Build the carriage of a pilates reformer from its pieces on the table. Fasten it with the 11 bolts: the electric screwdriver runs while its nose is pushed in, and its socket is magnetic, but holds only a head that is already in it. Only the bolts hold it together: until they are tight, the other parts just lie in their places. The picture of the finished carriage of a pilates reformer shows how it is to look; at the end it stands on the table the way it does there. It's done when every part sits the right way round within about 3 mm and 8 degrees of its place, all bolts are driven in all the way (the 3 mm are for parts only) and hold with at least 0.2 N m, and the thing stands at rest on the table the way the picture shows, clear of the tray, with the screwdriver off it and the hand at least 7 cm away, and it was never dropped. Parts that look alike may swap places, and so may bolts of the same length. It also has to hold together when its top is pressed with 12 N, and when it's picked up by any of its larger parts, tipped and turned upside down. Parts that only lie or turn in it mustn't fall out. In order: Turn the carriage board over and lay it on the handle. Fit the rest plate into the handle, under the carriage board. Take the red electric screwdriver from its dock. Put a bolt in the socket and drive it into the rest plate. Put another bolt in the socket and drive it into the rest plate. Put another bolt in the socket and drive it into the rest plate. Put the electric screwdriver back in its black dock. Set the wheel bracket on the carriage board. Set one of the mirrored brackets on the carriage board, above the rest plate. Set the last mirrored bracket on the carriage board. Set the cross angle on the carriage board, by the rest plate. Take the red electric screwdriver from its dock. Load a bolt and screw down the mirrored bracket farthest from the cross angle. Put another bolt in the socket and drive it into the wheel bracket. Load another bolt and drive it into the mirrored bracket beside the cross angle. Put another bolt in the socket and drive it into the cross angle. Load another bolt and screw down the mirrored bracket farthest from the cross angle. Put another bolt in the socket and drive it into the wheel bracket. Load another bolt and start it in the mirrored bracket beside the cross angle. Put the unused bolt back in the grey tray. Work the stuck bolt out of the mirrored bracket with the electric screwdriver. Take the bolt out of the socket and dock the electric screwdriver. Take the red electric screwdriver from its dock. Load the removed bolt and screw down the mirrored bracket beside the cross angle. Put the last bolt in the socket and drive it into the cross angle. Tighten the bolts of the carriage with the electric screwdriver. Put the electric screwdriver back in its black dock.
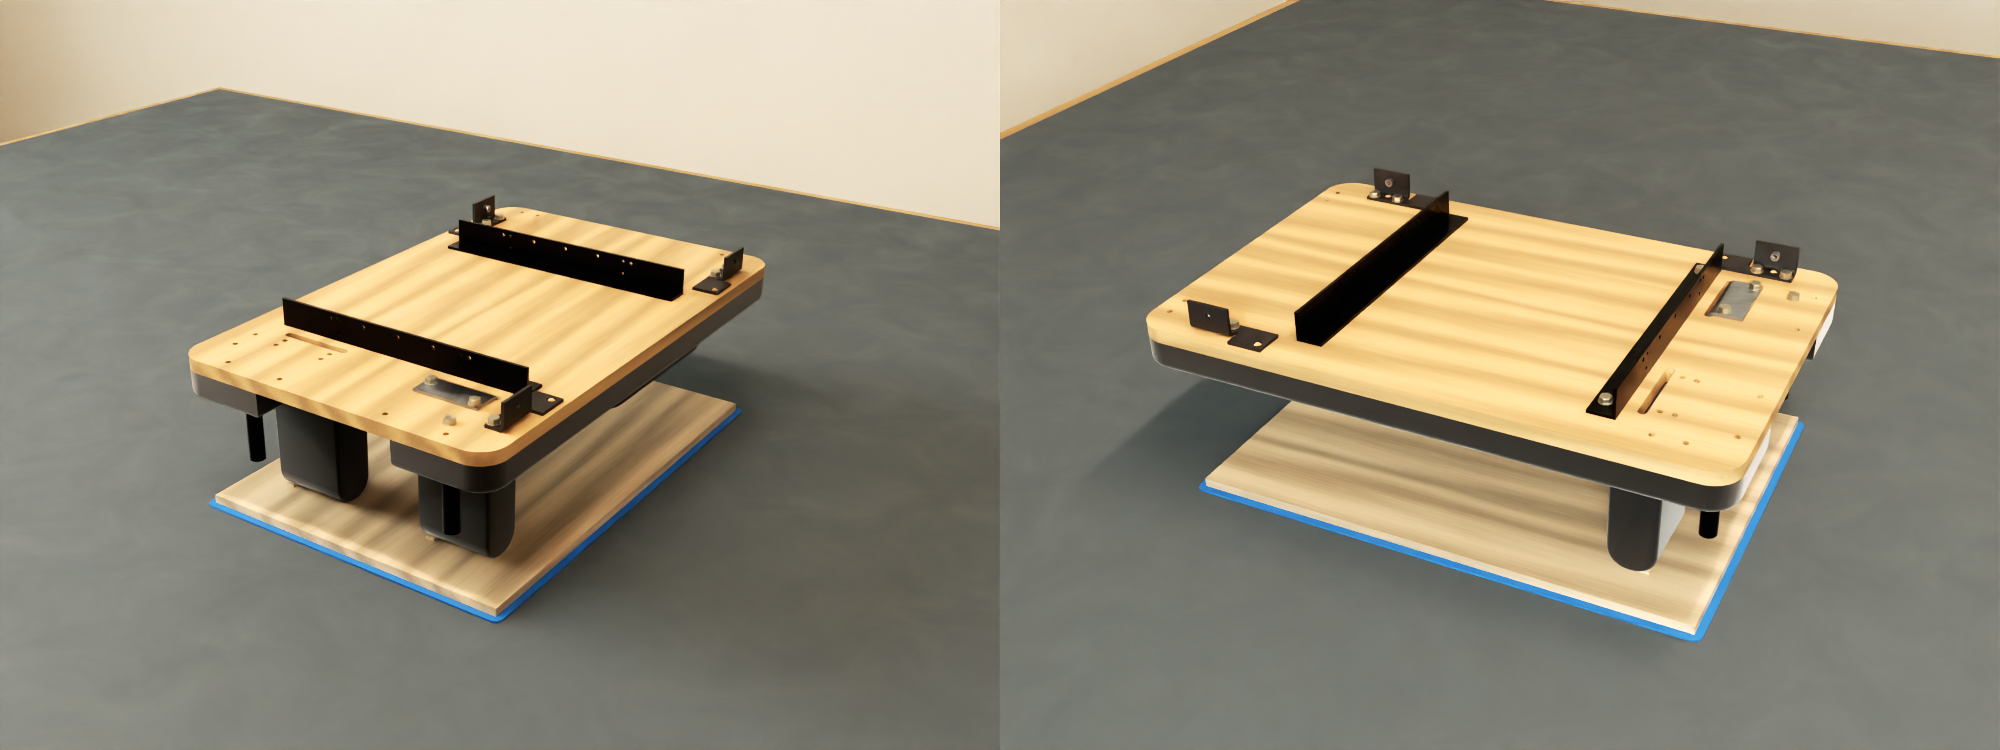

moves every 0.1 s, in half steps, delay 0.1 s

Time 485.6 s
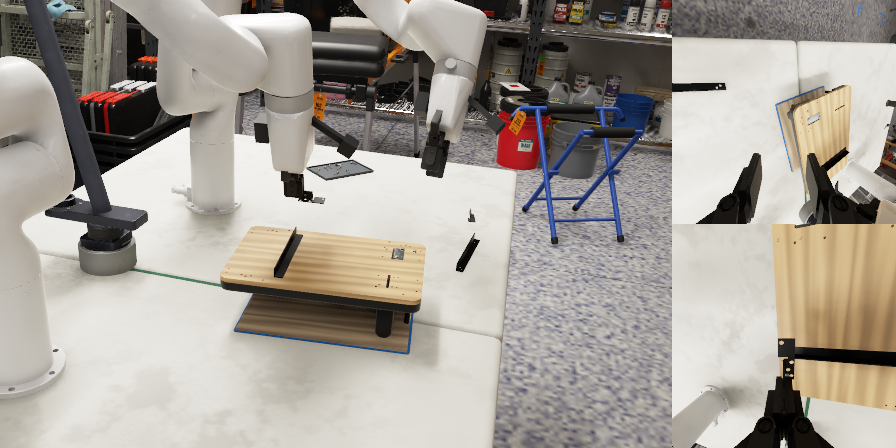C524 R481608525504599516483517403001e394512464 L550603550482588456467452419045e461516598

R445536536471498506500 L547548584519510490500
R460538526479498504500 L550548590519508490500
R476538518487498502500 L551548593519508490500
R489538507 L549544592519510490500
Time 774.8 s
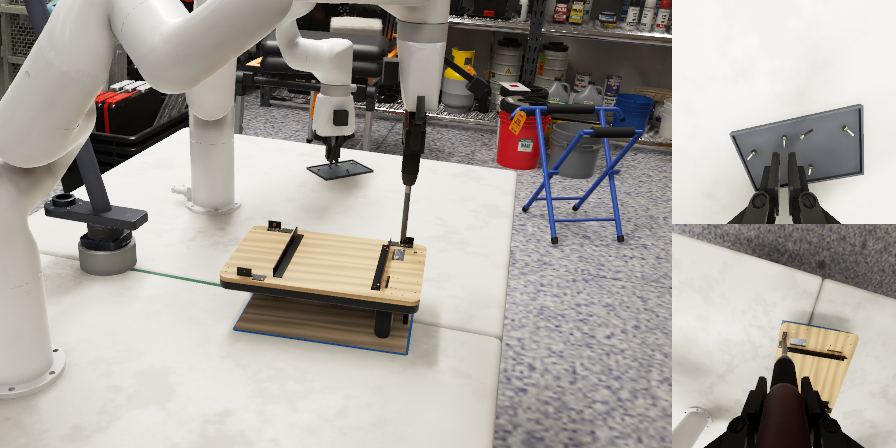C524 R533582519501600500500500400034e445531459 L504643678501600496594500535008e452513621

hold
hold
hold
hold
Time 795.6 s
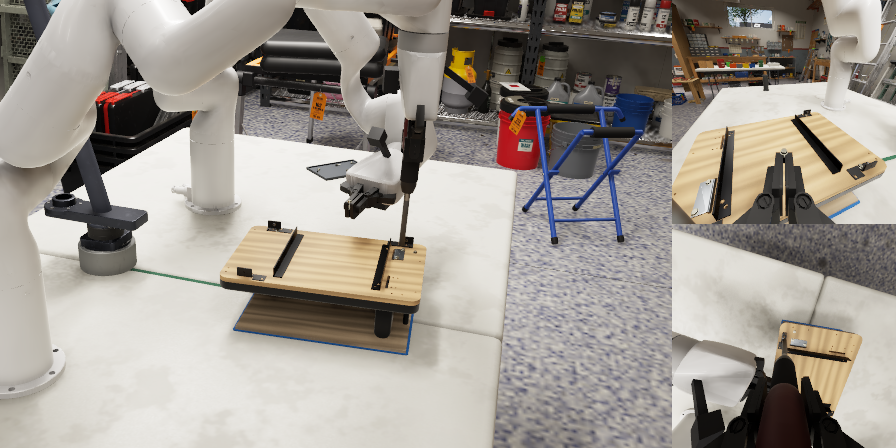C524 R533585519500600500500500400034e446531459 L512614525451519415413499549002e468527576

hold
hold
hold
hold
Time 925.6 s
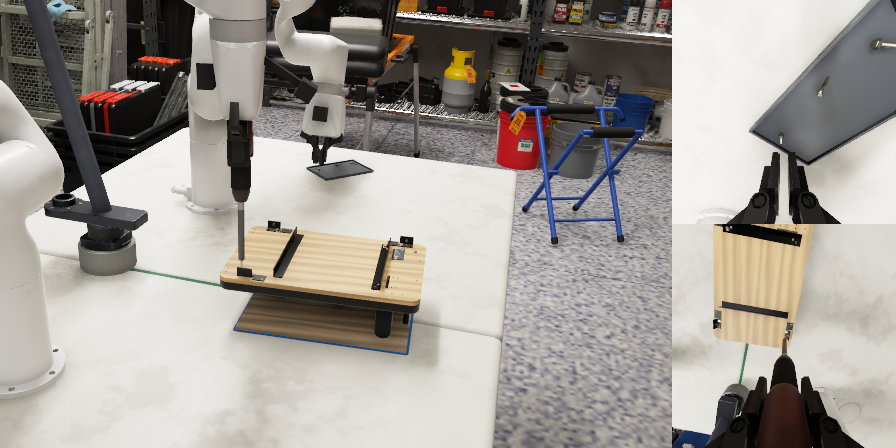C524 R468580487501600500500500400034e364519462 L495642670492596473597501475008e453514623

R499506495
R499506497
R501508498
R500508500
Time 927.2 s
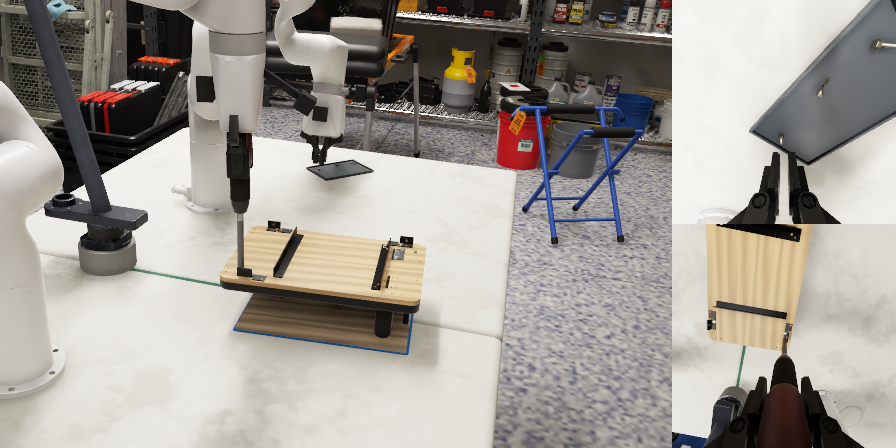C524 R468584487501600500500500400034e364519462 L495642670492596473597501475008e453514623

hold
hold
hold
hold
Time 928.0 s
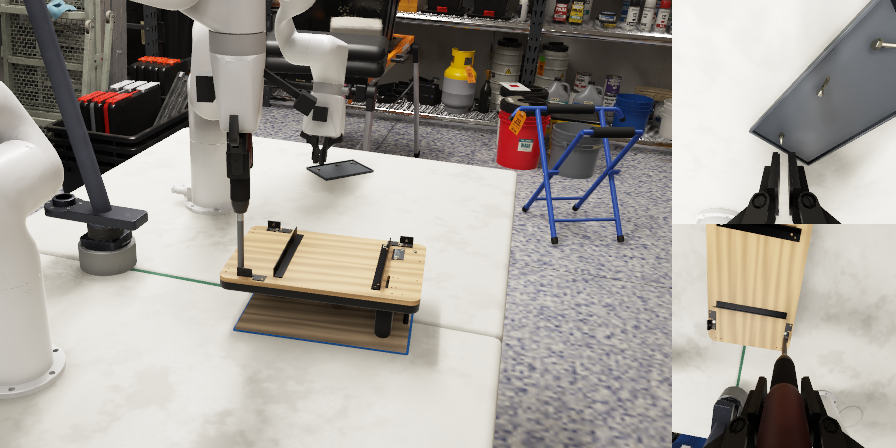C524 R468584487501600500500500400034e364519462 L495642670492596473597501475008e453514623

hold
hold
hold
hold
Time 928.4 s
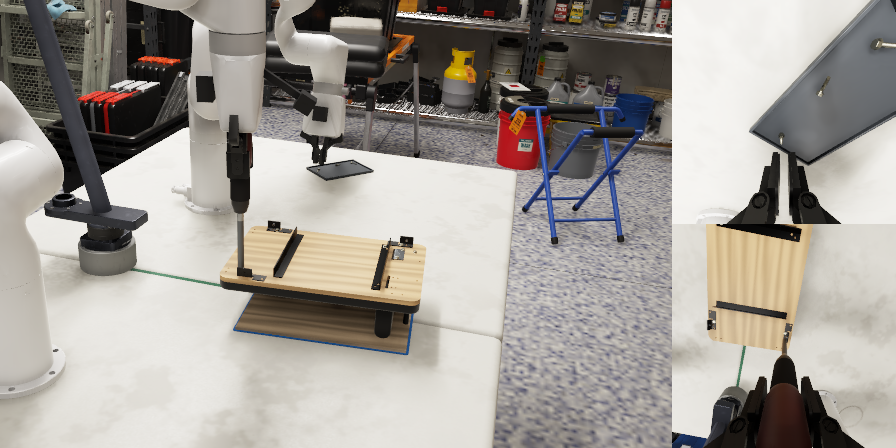C524 R468584487501600500500500400034e364519462 L495642670492596473597501475008e453514623

hold
hold
hold
hold
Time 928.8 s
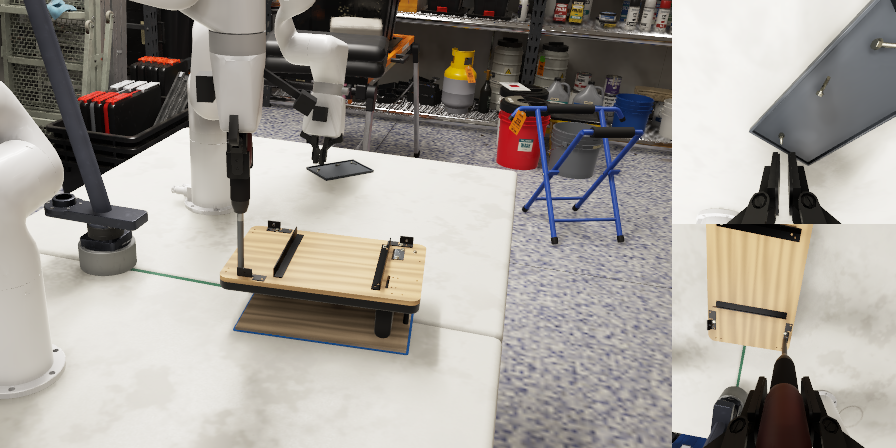C524 R468584487501600500500500400034e364519462 L495642670492596473597501475008e453514623

hold
hold
hold
hold
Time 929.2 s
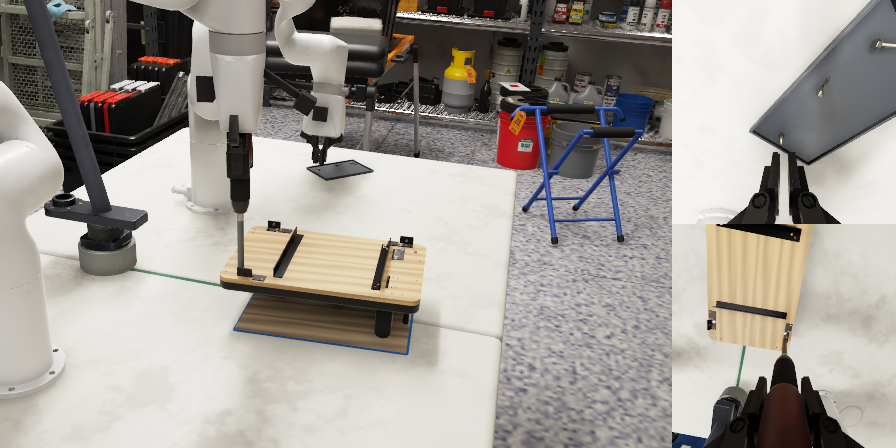C524 R468584487501600500500500400034e364519462 L495642670492596473597501475008e453514623

hold
hold
hold
hold
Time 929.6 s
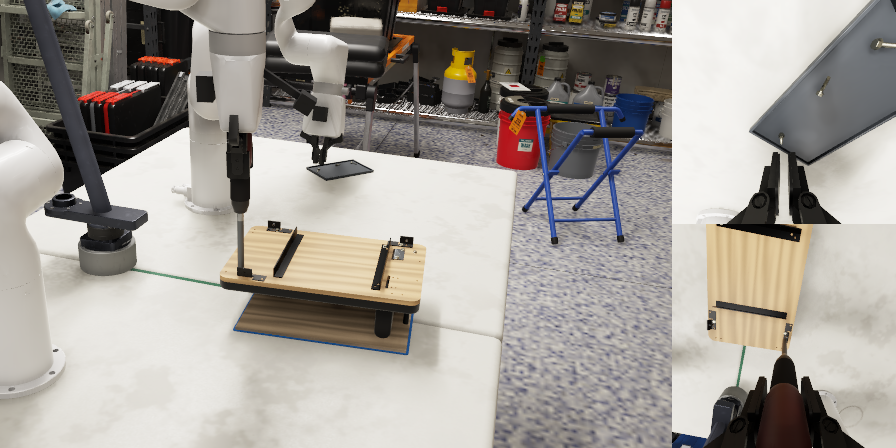C524 R468584487501600500500500400034e364519462 L495642670492596473597501475008e453514623

hold
hold
hold
hold
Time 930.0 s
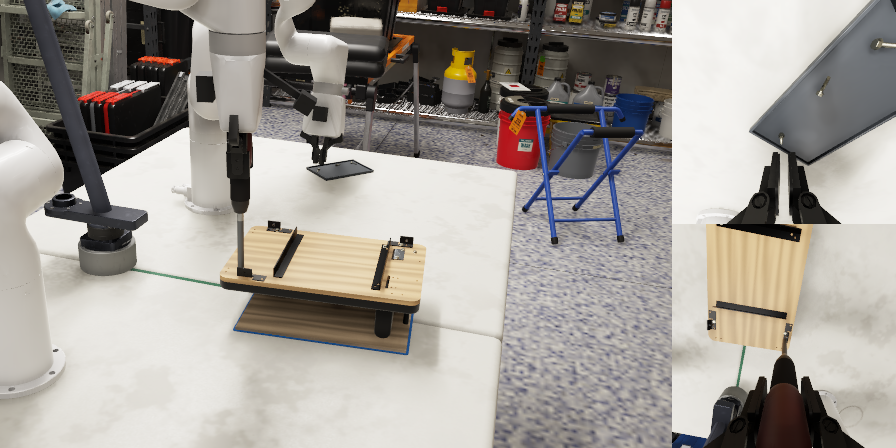C524 R468584487501600500500500400034e364519462 L495642670492596473597501475008e453514623

hold
hold
hold
hold
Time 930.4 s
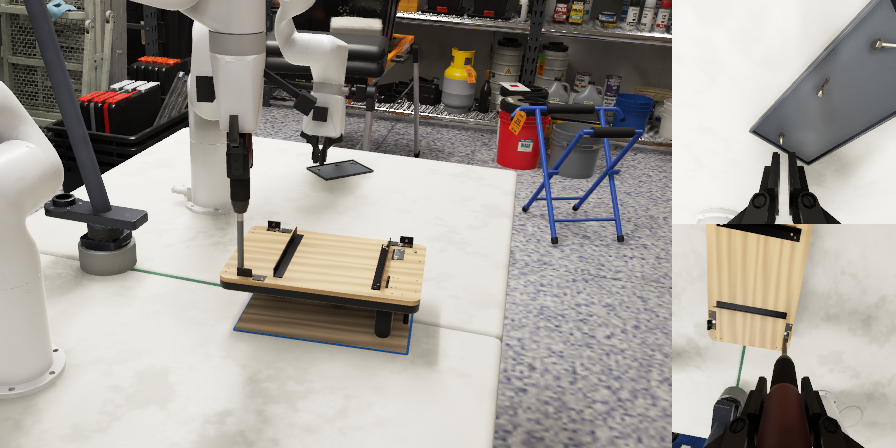C524 R468584487501600500500500400034e364519462 L495642670492596473597501475008e453514623

hold
hold
hold
hold
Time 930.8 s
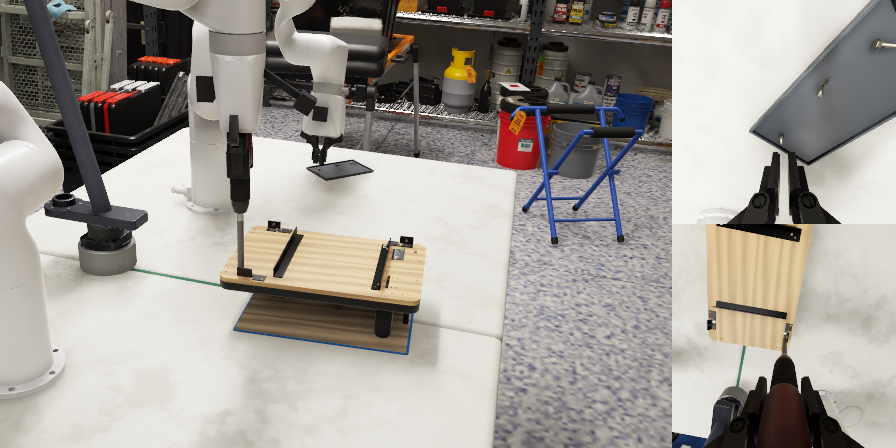C524 R468584487501600500500500400034e364519462 L495642670492596473597501475008e453514623

hold
hold
hold
hold
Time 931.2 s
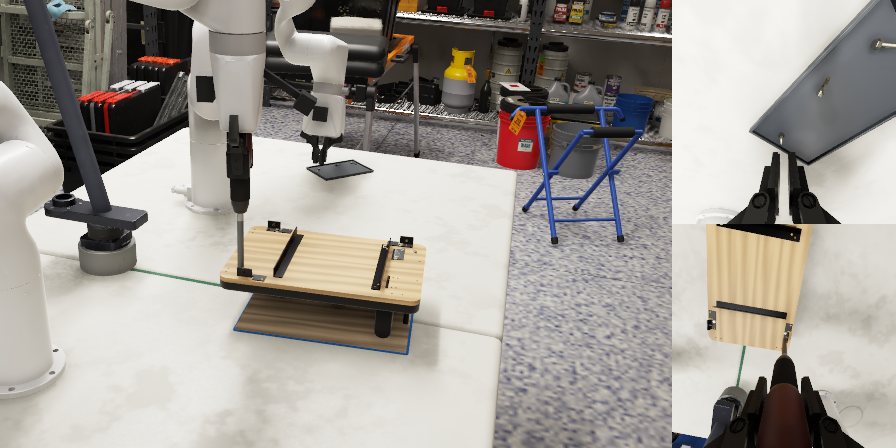C524 R468584487501600500500500400034e364519462 L495642670492596473597501475008e453514623

hold
hold
hold
hold
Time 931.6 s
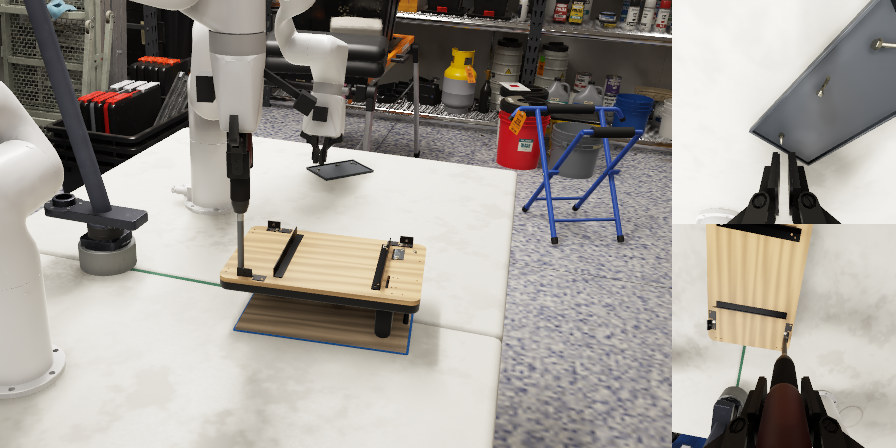C524 R468584487501600500500500400034e364519462 L495642670492596473597501475008e453514623

hold
hold
hold
hold
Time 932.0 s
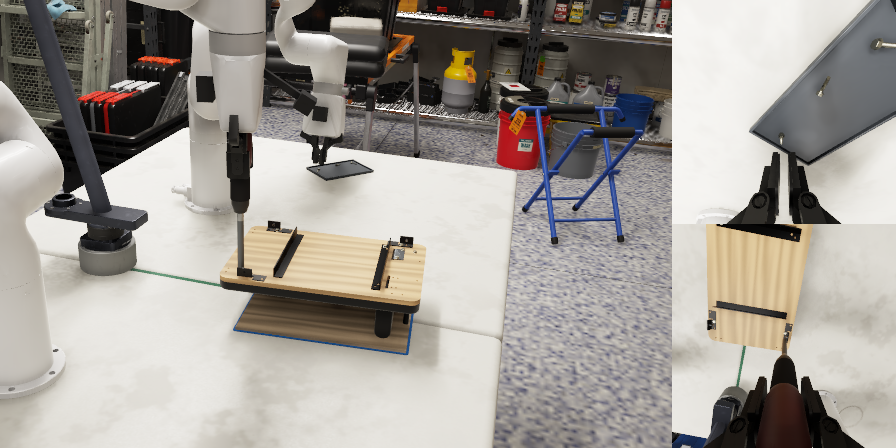C524 R468584487501600500500500400034e364519462 L495642670492596473597501475008e453514623

hold
hold
hold
hold
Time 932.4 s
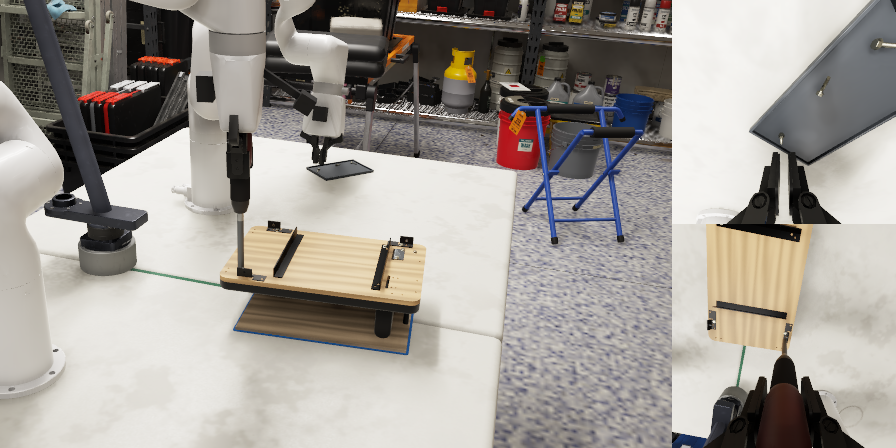C524 R468584487501600500500500400034e364519462 L495642670492596473597501475008e453514623

hold
hold
hold
L504500505500496500500
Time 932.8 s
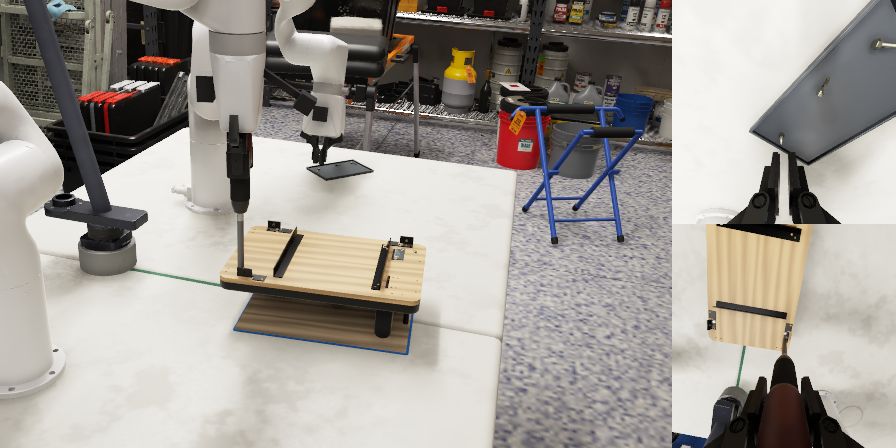C524 R468584487501600500500500400034e364519462 L495642670492596473597501475008e453514623

L514498515500486500500
L528496527500472500500
L539492541500458500500
L552490555502446501500
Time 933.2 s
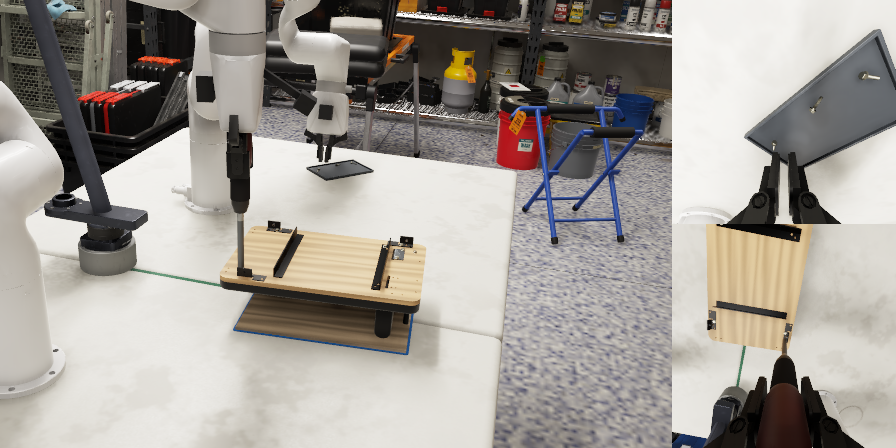C524 R468584487501600500500500400034e364519462 L500641676497596472600501493008e458515624

L565488567503432499500
L572488571503426499500
L571486573503424499500
L573484574502424501500
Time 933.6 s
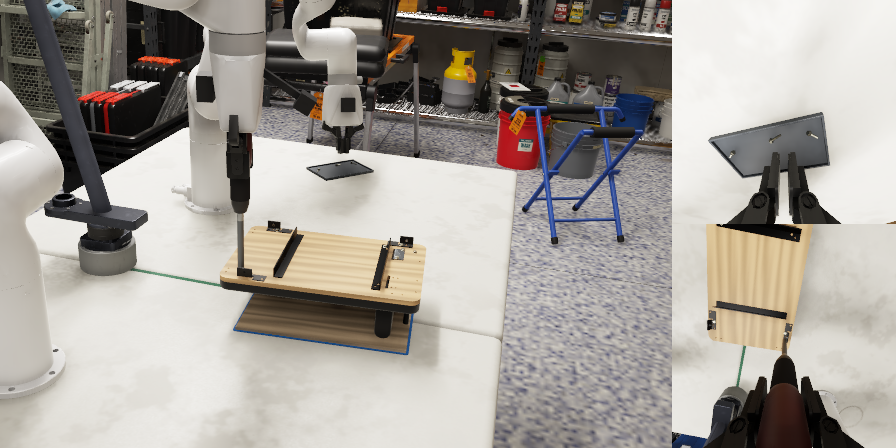C524 R468584487501600500500500400034e364519462 L514639690510597476590501543008e468520628

L569484574502422501500
L562486565503424499500
L547490550503424499500
L527492529502426501500
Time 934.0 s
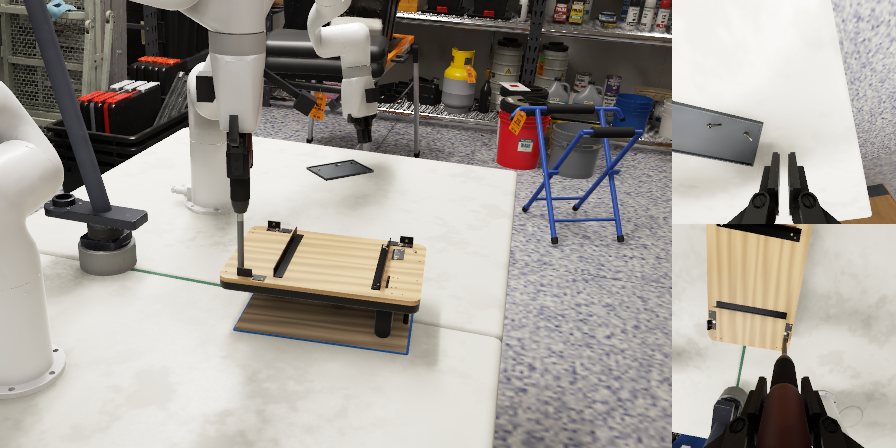C524 R468584487501600500500500400034e364519462 L527636704520597486553501585008e476524630

L505494507502426501500
L482496487502424501500
L467498470502424501500
L457498462502424501500
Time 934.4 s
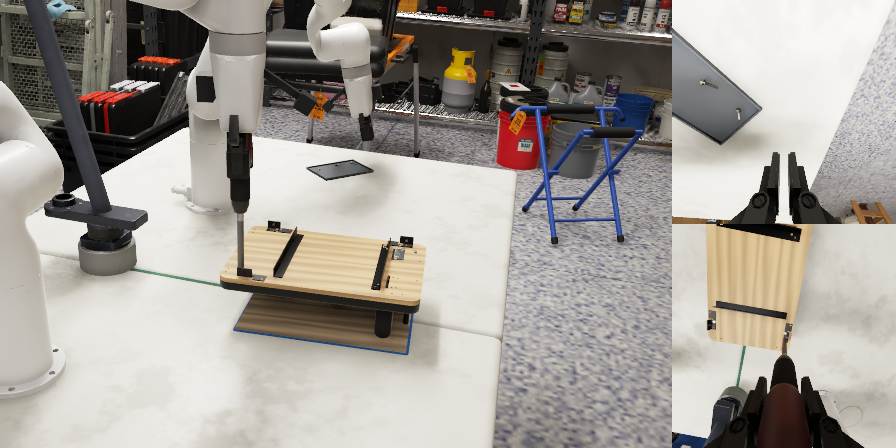C524 R468584487501600500500500400034e364519462 L525635703524597499500501600008e472521623

L457502459501426503500
L458502457499424502500
L458502457499426502500
L459506463499434502500
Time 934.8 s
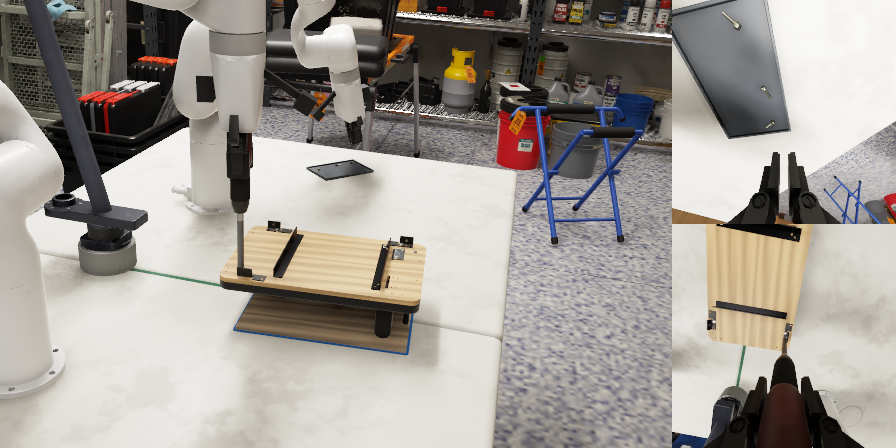C524 R468584487501600500500500400034e364519462 L516634695520597511448501585008e461515617

L465514464499442502500e485494471
L472520473499456502500
L481526480499470502500
L489526491501482503500
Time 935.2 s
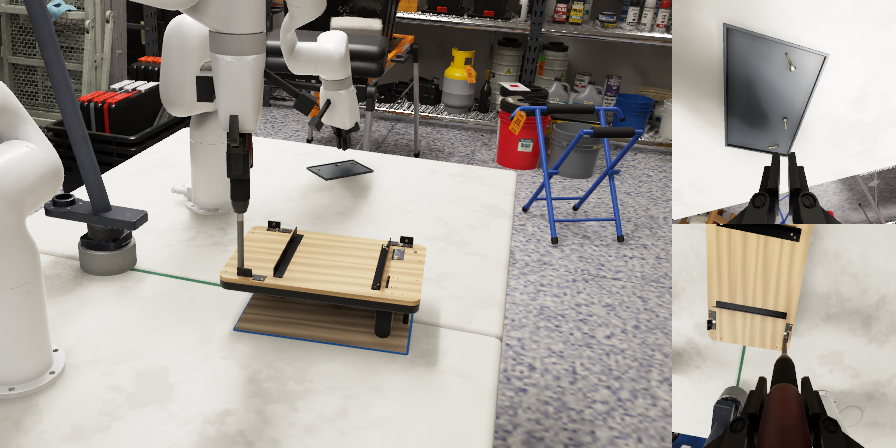C524 R468584487501600500500500400034e364519462 L510638689515598516422501563008e460515612

L497522494
L498514499500498500500
hold
hold
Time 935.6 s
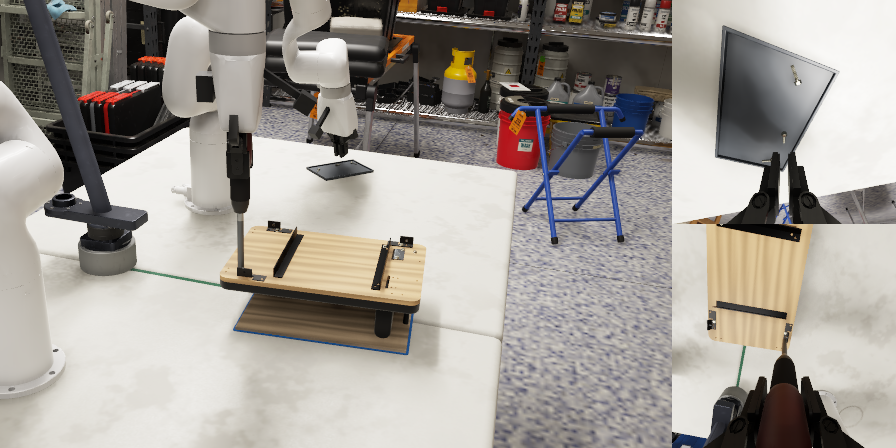C524 R468584487501600500500500400034e364519462 L509642688514598517420501560008e464516612

hold
hold
hold
hold
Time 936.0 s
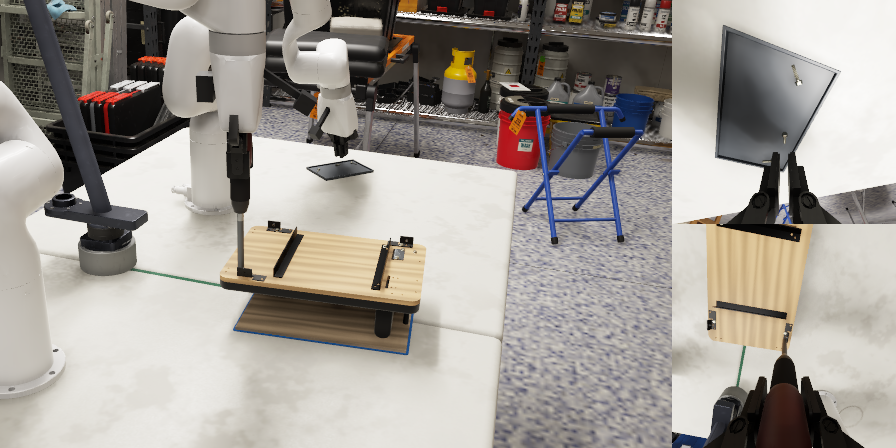C524 R468584487501600500500500400034e364519462 L509642688514598517420501560008e464516612

hold
hold
hold
hold
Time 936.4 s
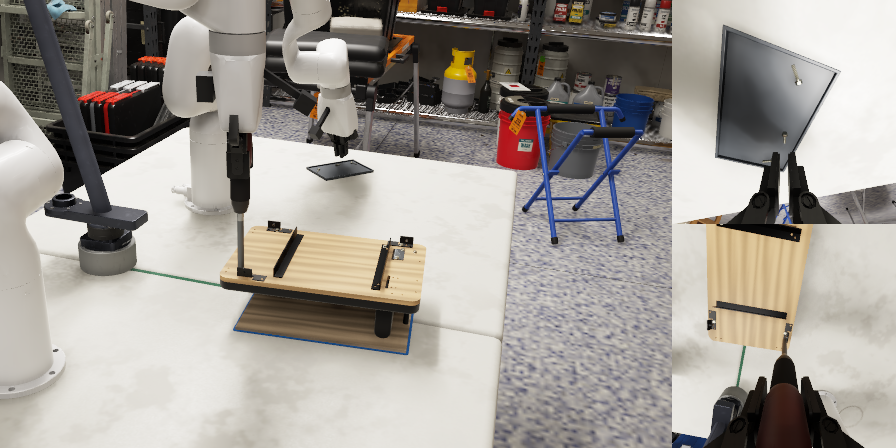C524 R468584487501600500500500400034e364519462 L509641688514598517420501560008e464516612

hold
hold
hold
hold
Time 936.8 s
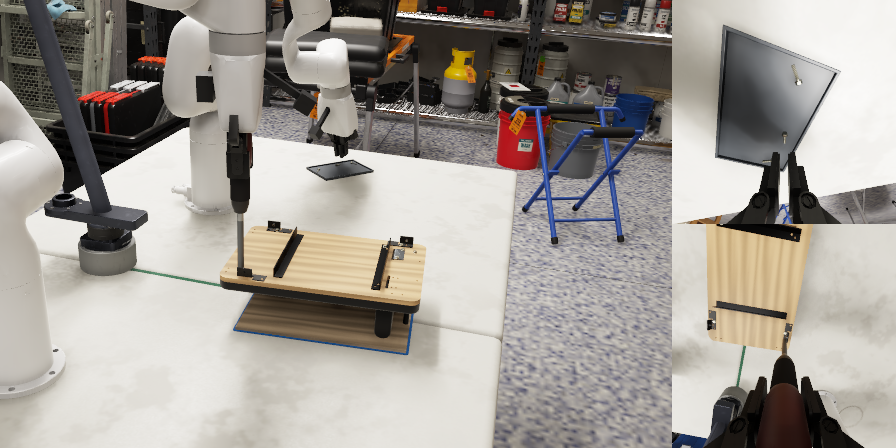C524 R468584487501600500500500400034e364519462 L509641688514598517420501560008e464516612

hold
hold
hold
hold
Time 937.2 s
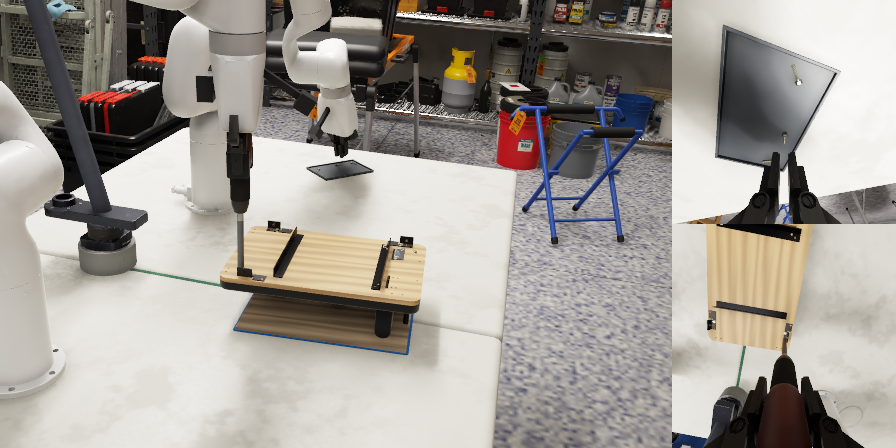C524 R468584487501600500500500400034e364519462 L509641688514598517420501560008e464516612

hold
hold
hold
hold
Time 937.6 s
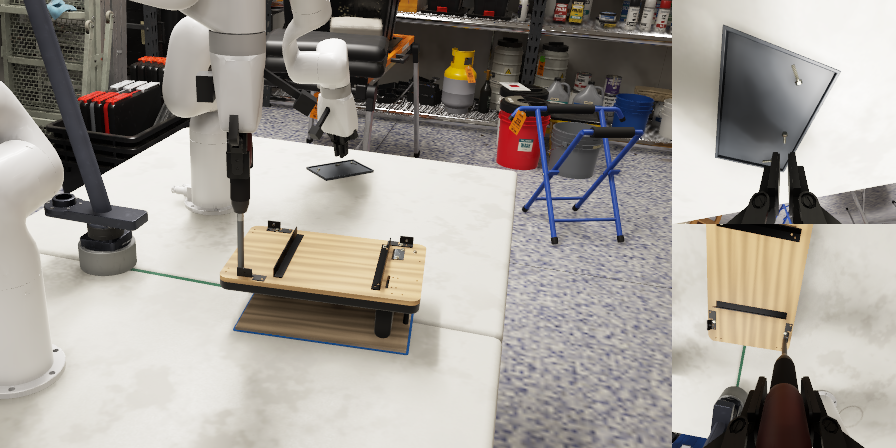C524 R468584487501600500500500400034e364519462 L509641688514598517420501560008e464516612

hold
hold
hold
hold
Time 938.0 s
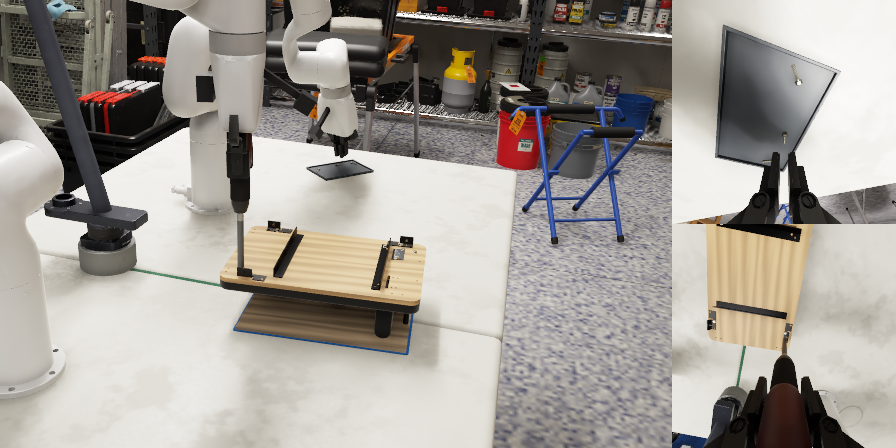C524 R468584487501600500500500400034e364519462 L509641688514598517420501560008e464516612

hold
hold
hold
hold
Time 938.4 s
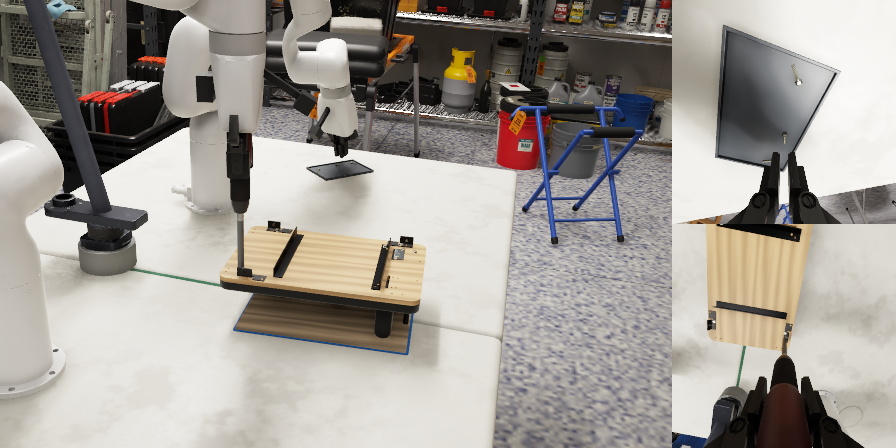C524 R468584487501600500500500400034e364519462 L509641688514598517420501560008e464516612

hold
hold
hold
hold
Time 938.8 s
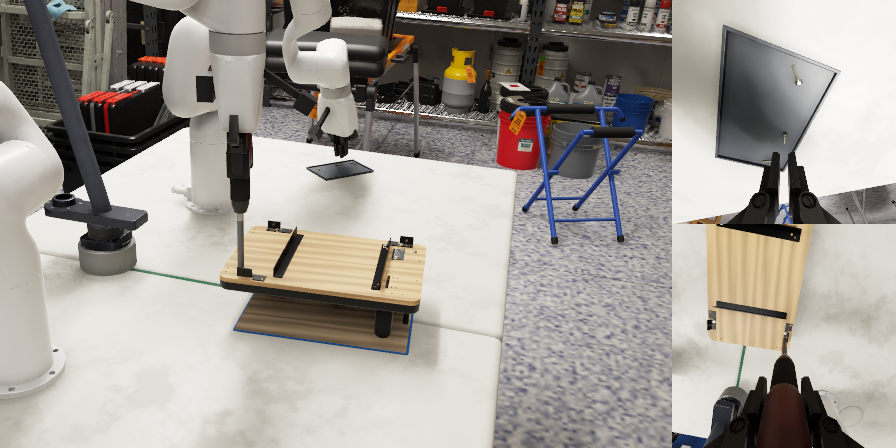C524 R468584487501600500500500400034e364519462 L509641688514598517420501560008e464516612

hold
hold
hold
hold
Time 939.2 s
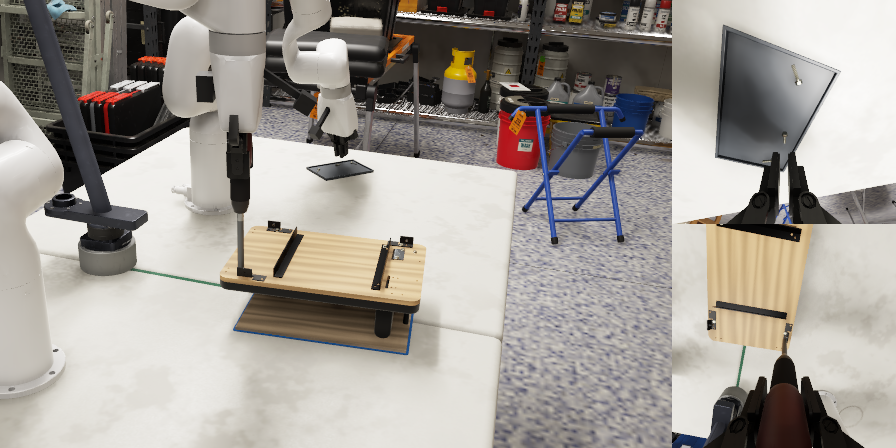C524 R468584487501600500500500400034e364519462 L509641688514598517420501560008e464516612

L500502500
R500502500 L502508501500498500500
R499506502 L502514501500496500500
R499510502 L502518501500496500500
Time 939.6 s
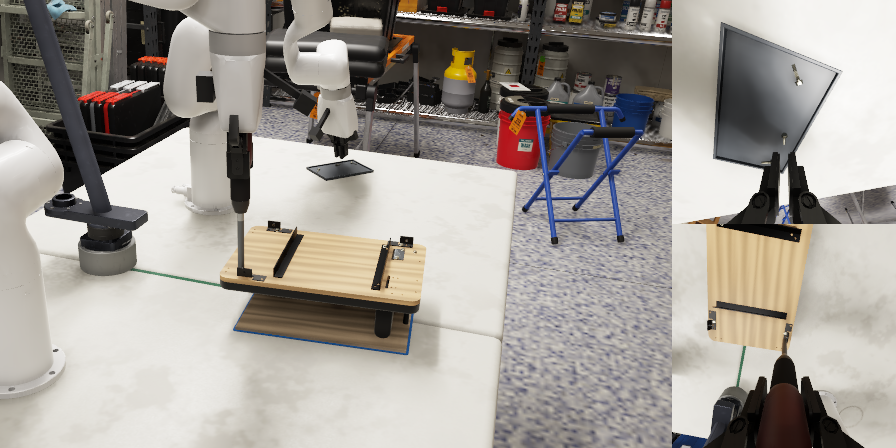C524 R468584487501600500500500400034e364519462 L510643688513598517419501559008e466517612

R497512501 L499522502500496500500
R498512499 L500520500500496500500
R499514497 L500518500
R499516497 L500512500
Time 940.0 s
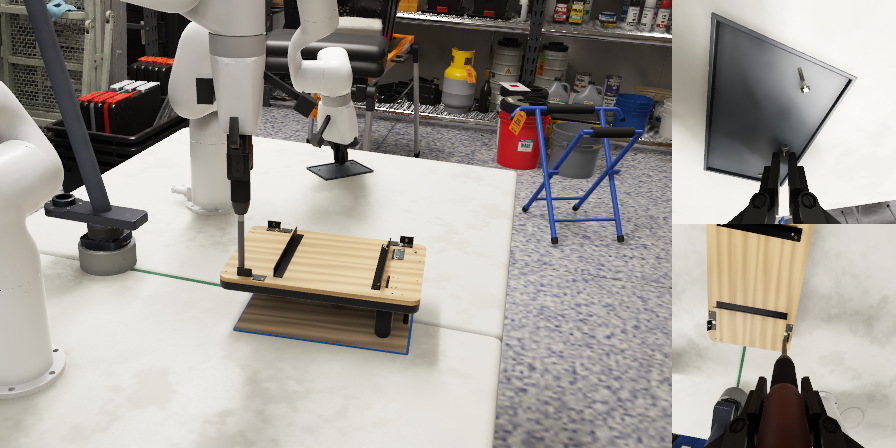C524 R468585487502600501500501400034e364519462 L509647688513598517418501557008e470519613

R497516498 L500510500
R497516498
L501510498500500500495
hold
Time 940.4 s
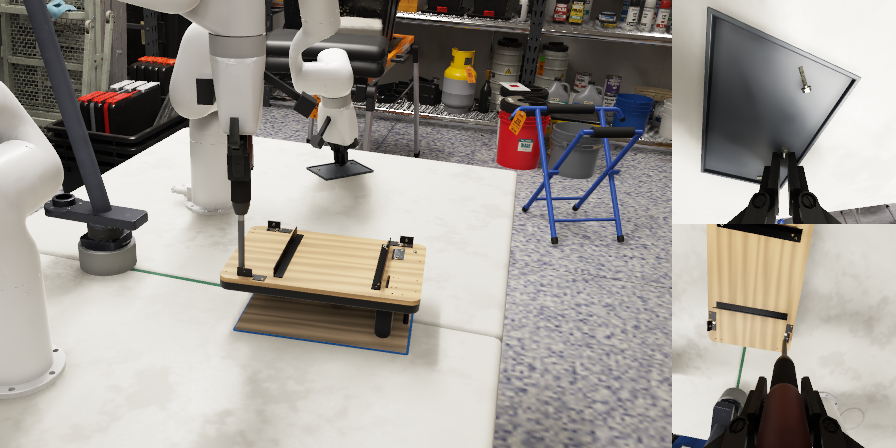C524 R468585487501600500500500400034e364519462 L509647688513598517417501556008e470519613

R498518499
L503508495500502500494
hold
hold
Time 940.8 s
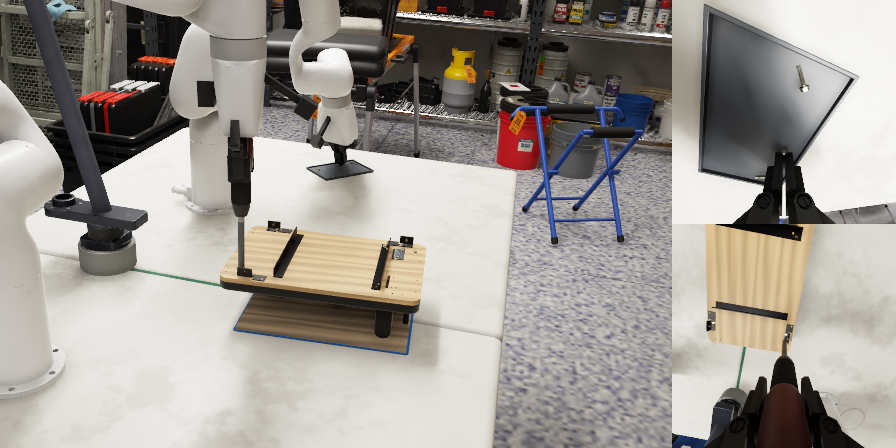C524 R468585487502600500500500400034e363519462 L509647689512598518417500556002e471519613

hold
hold
hold
hold
